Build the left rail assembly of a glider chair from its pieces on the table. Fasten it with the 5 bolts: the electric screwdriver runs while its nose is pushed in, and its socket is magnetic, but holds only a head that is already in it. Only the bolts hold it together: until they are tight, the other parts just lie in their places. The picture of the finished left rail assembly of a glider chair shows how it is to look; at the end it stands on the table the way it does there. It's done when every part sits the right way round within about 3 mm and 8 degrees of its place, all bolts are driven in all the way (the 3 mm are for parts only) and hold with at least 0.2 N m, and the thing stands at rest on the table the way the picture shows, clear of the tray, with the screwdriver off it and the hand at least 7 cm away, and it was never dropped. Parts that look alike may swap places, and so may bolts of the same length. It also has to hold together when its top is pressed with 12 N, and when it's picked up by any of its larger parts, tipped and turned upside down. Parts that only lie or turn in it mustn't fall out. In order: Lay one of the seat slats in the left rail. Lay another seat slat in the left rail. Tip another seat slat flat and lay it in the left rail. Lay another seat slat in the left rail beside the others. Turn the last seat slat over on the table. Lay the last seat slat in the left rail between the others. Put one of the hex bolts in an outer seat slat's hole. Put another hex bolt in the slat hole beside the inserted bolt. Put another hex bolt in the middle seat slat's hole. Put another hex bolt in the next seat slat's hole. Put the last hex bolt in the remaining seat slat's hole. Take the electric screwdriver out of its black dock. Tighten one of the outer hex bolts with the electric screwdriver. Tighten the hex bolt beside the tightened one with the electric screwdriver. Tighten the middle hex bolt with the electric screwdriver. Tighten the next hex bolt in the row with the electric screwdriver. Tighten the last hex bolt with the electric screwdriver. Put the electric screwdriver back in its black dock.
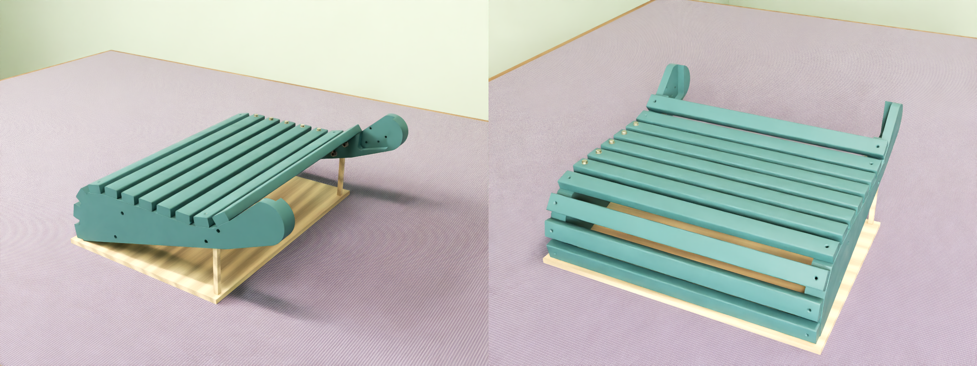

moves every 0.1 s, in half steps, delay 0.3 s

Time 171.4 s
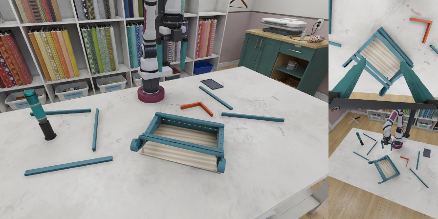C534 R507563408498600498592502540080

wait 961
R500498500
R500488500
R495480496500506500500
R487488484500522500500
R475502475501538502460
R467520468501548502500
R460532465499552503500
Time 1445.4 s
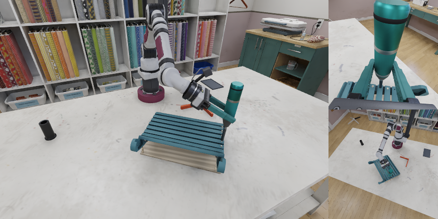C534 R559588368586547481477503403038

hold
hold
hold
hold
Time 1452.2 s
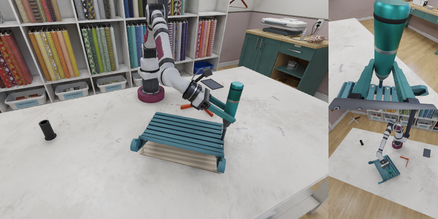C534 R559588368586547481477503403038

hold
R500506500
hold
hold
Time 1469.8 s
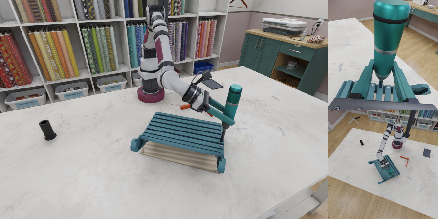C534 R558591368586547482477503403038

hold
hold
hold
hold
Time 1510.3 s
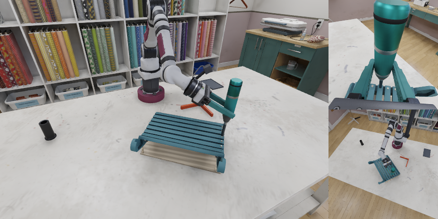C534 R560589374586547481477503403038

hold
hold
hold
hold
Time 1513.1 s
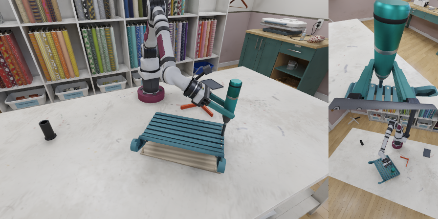C534 R560589374586547481477503403038

hold
hold
R502504499
hold
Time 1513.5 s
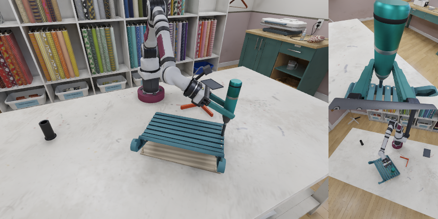C534 R560589374586547481478503403038

R500504500
R500506500
hold
hold
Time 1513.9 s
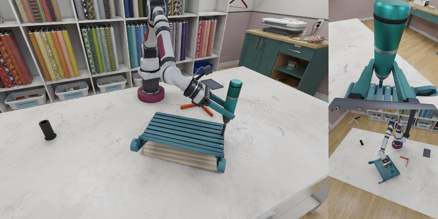C534 R560589374586547482477503403038

hold
hold
hold
R500506500
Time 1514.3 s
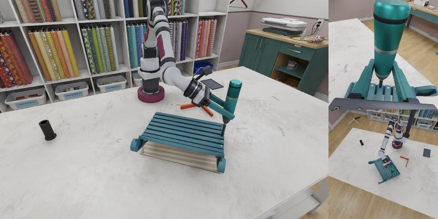C534 R560590374586547481477503403038

hold
hold
hold
hold
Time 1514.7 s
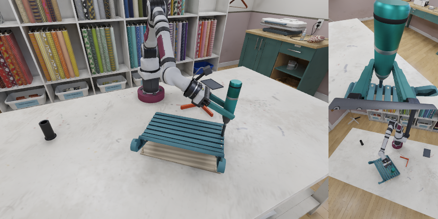C534 R560590374586547481478503403038

hold
hold
hold
hold
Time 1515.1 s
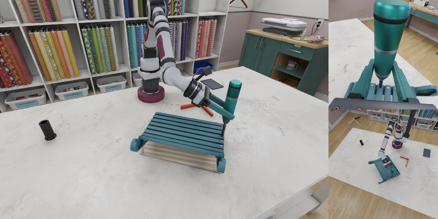C534 R560590374586547481477503403038

hold
R500506500
hold
hold
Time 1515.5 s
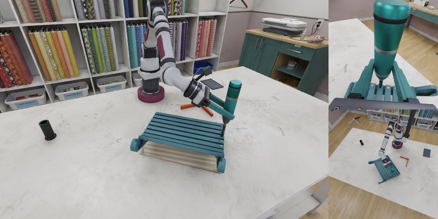C534 R560590374586547481478503403038

hold
hold
R500506500
hold
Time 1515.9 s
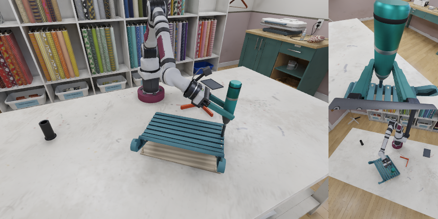C534 R560590374586547481477503403038

hold
hold
hold
hold
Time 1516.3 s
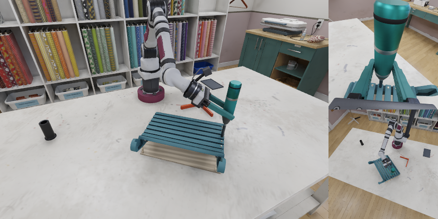C534 R560591374586547481477503403038

hold
hold
hold
R500506500
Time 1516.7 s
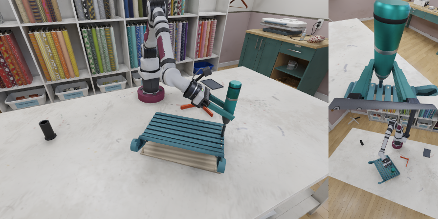C534 R560591374586547481477503403038

hold
hold
hold
hold
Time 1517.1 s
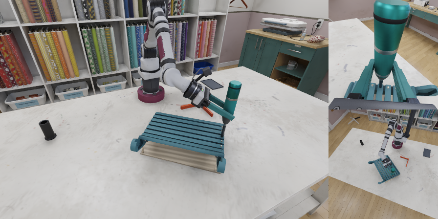C534 R560591374586547481477503403038

hold
hold
hold
hold
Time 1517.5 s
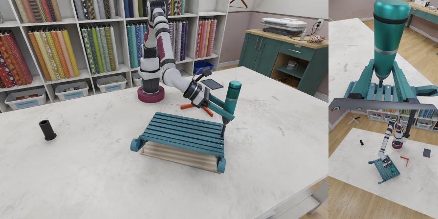C534 R560591375587547482478503402038

hold
hold
hold
hold
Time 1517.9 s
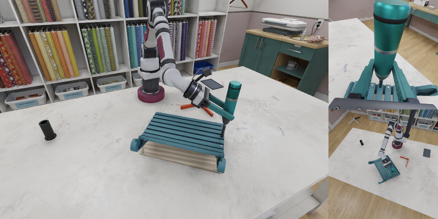C534 R560591374586547481477503403038

hold
hold
hold
hold
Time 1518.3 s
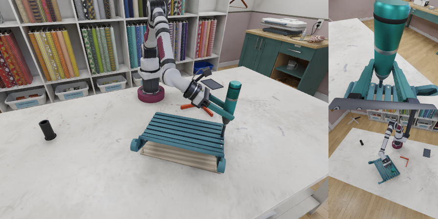C534 R560591374586547481477503403038

hold
hold
hold
hold
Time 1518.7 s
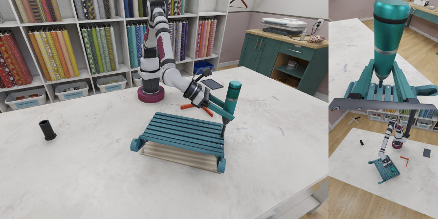C534 R560591374586547481477503403038

hold
hold
hold
hold
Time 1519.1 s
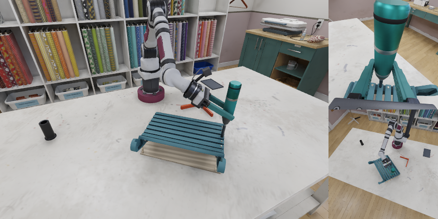C534 R560591374586547481477503403038

hold
hold
hold
hold
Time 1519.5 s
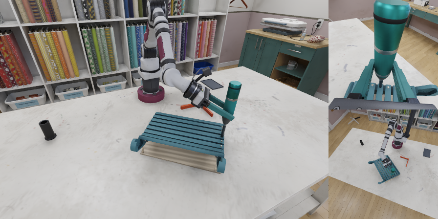C534 R560591374586547481477503403038

hold
hold
hold
hold
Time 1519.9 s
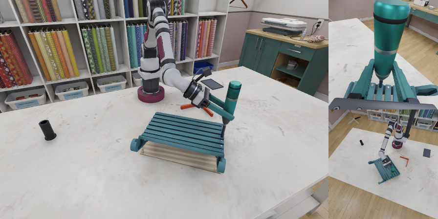C534 R560591374586547481477503403038

hold
hold
hold
hold
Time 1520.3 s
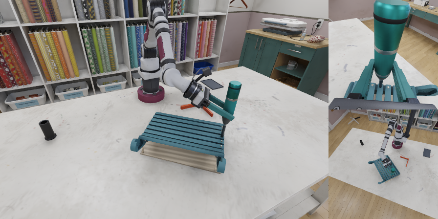C534 R560591374586547481477503403038

hold
hold
hold
hold
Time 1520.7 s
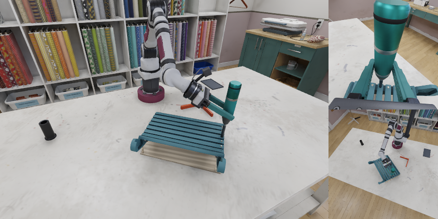C534 R560591374586547481477503403038

hold
hold
hold
hold
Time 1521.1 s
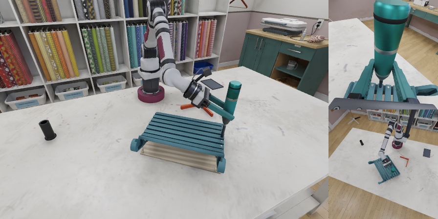C534 R560591374586547481477503403038

hold
hold
hold
hold
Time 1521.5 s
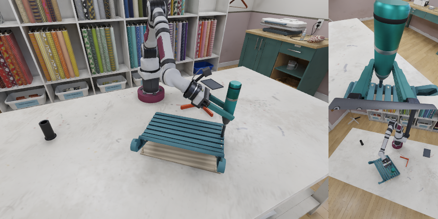C534 R560591374586547481477503403038

hold
hold
hold
hold
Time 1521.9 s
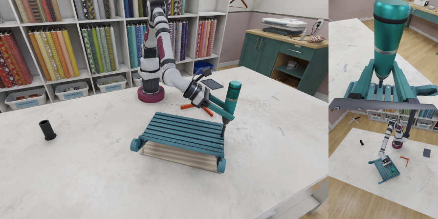C534 R560591374586547481477503403038

hold
hold
hold
hold
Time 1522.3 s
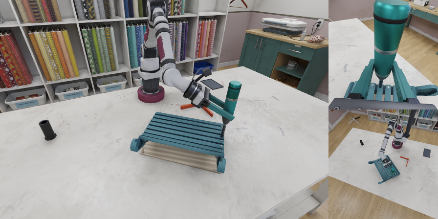C534 R560591374586547481477503403038

hold
hold
hold
hold
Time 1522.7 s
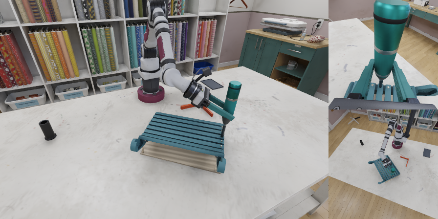C534 R560591374586547481477503403038

hold
hold
hold
hold
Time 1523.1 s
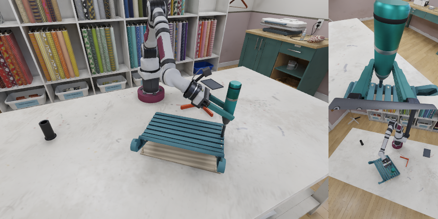C534 R560591374586547481477503403038

hold
hold
hold
hold
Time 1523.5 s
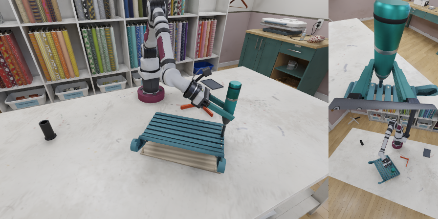C534 R560591374586547481477503403038

hold
hold
hold
hold
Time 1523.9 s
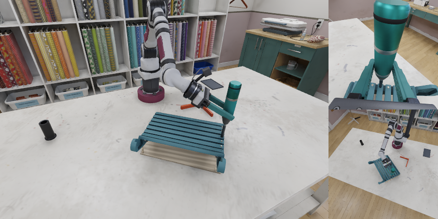C534 R560591374586547481477503403038

hold
hold
hold
hold
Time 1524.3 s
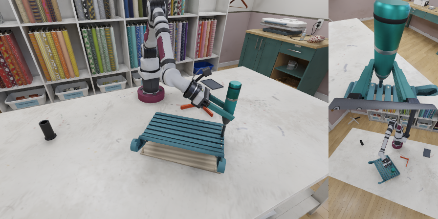C534 R560591374586547481477503403038

hold
hold
hold
hold
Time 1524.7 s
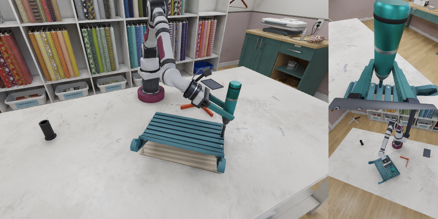C534 R560591374586547481477503403038

hold
hold
hold
hold
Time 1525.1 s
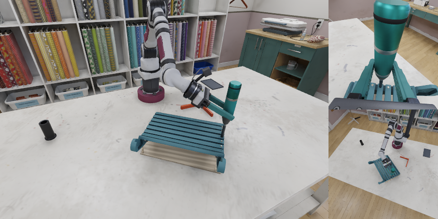C534 R560591374586547481477503403038

hold
hold
hold
hold
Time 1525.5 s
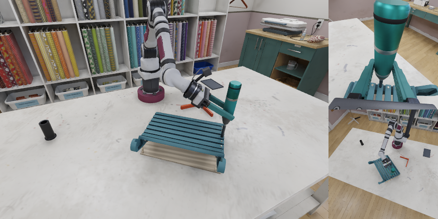C534 R560591374586547481477503403038

hold
hold
hold
hold
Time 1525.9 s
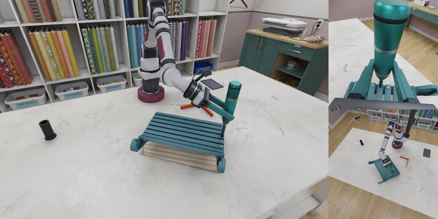C534 R560591374586547481477503403038

hold
hold
hold
hold
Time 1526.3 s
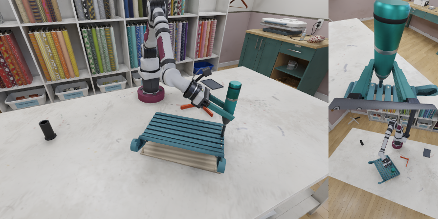C534 R560591374586547481477503403038

hold
hold
hold
hold
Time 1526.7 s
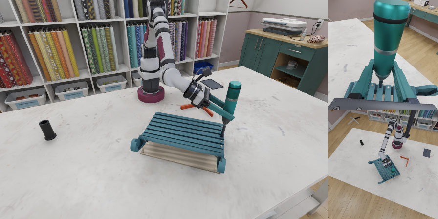C534 R560591374586547481477503403038

hold
hold
R500496500
R500488500
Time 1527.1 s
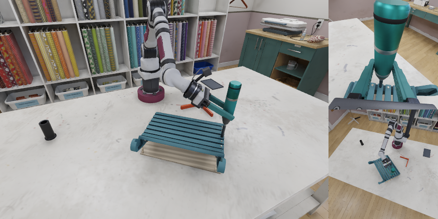C534 R560591374586547481477503403038

R501482502
R501472506
R503476514
R505486522
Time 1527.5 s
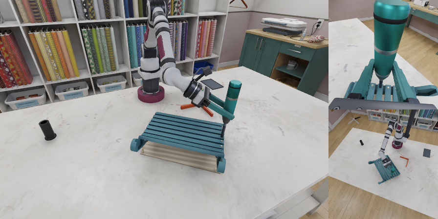C534 R560590374586547481477503403038

R503494519
hold
hold
hold
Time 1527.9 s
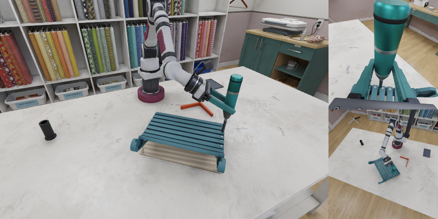C534 R561586377586547481477503403038

hold
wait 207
R500498500500504500500
R499498498500510500500
R499496498499518498500
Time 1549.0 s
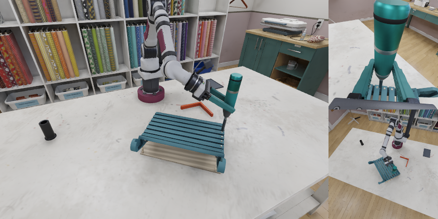C534 R561586378586547481477503403038

R497498499500526500500
R496498497500530500500
R495498498500528500500
R496498500500520500500
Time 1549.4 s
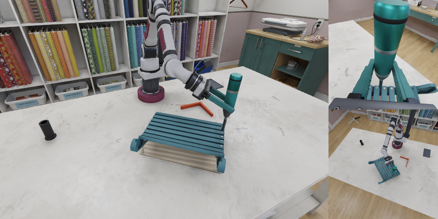C534 R561586378584547473468503405038

R497498499500512500500
R498500501
hold
R500498500
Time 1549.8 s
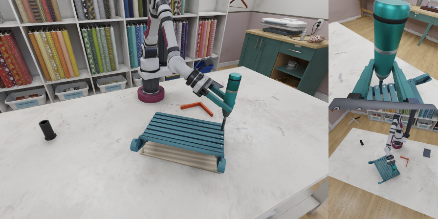C534 R560586377578547458451503413038

hold
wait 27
R502498504
R505500509
R506502511
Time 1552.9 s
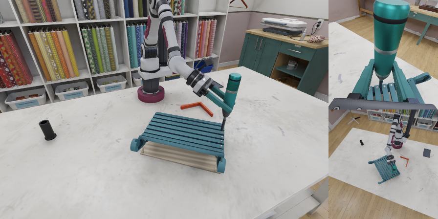C534 R560586377577547457450503413038

R506504511
R505504509
R502502504
R500502500
